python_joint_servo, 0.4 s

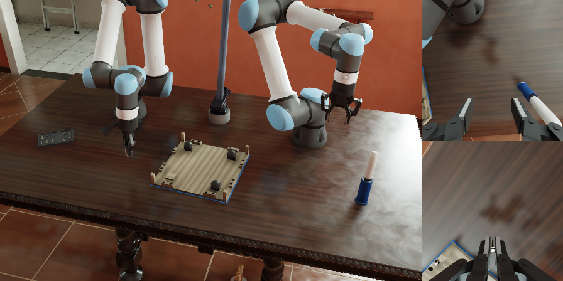R joints 8 4 124 129 93 -121, 484 -237 112, 4 -5 -100, -77 -64 0, 6. L joints -46 -35 124 89 90 -51, 329 504 276, 0 0 -100, 9 100 0, 56. Camera 1724 401 1075, -80 -20 -56, -25 97 1
right.servo_j([0.146, 0.066, 2.161, 2.258, 1.630, -2.118])
right.gripper.move(0.006)
left.servo_j([-0.802, -0.608, 2.166, 1.560, 1.569, -0.890])
left.gripper.move(0.056)

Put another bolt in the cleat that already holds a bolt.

right.servo_j([0.202, 0.188, 1.990, 2.118, 1.510, -2.324])
right.gripper.move(0.000)
left.servo_j([-0.803, -0.608, 2.166, 1.559, 1.568, -0.891])
